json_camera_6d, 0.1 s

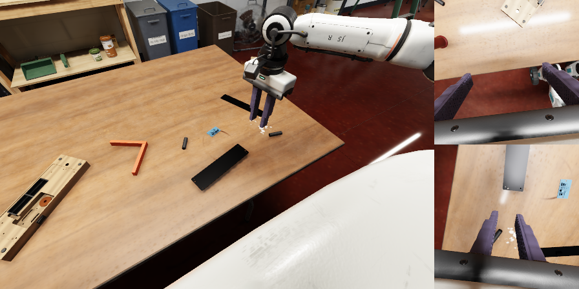R 128 -78 594, 0 64 77, -64 -59 49, 32. L -527 184 193, 0 64 77, 87 -38 32, 128. Base. Head -30 50. Camera 540, 0 -64 -77
{"right": {"position": [0.128, -0.078, 0.594], "rotation": [-0.764, 0.493, -0.415, -0.645, -0.585, 0.491], "gripper": 0.032}, "left": {"position": [-0.527, 0.184, 0.193], "rotation": [-0.498, -0.667, 0.554, 0.867, -0.384, 0.317], "gripper": 0.128}, "base": [0.000, 0.000, 0.000], "head": [-0.524, 0.874]}

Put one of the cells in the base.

{"right": {"position": [0.167, -0.086, 0.628], "rotation": [-0.873, 0.372, -0.314, -0.487, -0.669, 0.561], "gripper": 0.032}, "left": {"position": [-0.527, 0.184, 0.194], "rotation": [-0.498, -0.667, 0.554, 0.867, -0.383, 0.318], "gripper": 0.128}, "base": [0.000, 0.000, 0.000], "head": [-0.523, 0.874]}
